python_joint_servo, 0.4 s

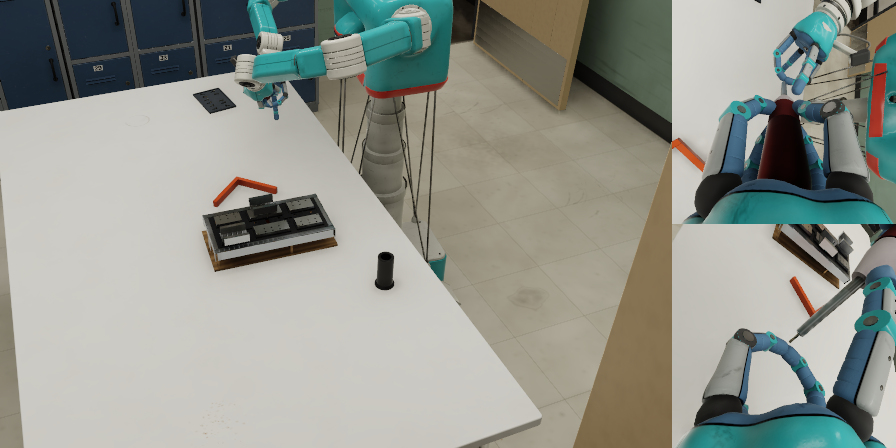R joints 61 40 -79 114 -131 29 -65, 378 45 137, 16 80 -57, 96 -26 -9, 0, tips 0 -4 111, 92 0 111, 0 5 111, -93 0 112. L joints 89 63 -97 99 -30 56 -84, 417 136 232, -29 -67 -68, -21 -65 73, 27, tips 0 21 122, 21 0 123, 0 -19 122, -19 0 122. Torso joints 456. Base. Camera 754 2011 1233, -22 -76 -61, -96 28 1
right.servo_j([1.061, 0.692, -1.384, 1.997, -2.286, 0.498, -1.135])
right.gripper.move(0.000)
right.move_thumb(0.000, -0.004, 0.111)
right.move_index(0.092, 0.000, 0.111)
right.move_middle(0.000, 0.005, 0.111)
right.move_ring(-0.093, 0.000, 0.112)
left.servo_j([1.557, 1.091, -1.687, 1.722, -0.525, 0.971, -1.469])
left.gripper.move(0.027)
left.move_thumb(0.000, 0.021, 0.122)
left.move_index(0.021, 0.000, 0.123)
left.move_middle(0.000, -0.019, 0.122)
left.move_ring(-0.019, 0.000, 0.122)
torso.move(0.456)
base.move(0.000, 0.000, 0.000)

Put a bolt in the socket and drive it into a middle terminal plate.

right.servo_j([1.061, 0.702, -1.383, 2.007, -2.282, 0.498, -1.135])
right.move_thumb(0.000, -0.003, 0.111)
right.move_index(0.094, 0.000, 0.111)
right.move_middle(0.000, 0.004, 0.110)
right.move_ring(-0.094, 0.000, 0.110)
left.servo_j([1.559, 1.097, -1.685, 1.721, -0.523, 0.979, -1.470])
left.gripper.move(0.011)
left.move_thumb(0.002, -0.008, 0.103)
left.move_index(-0.019, 0.008, 0.089)
left.move_middle(0.011, 0.010, 0.102)
left.move_ring(0.011, 0.010, 0.101)
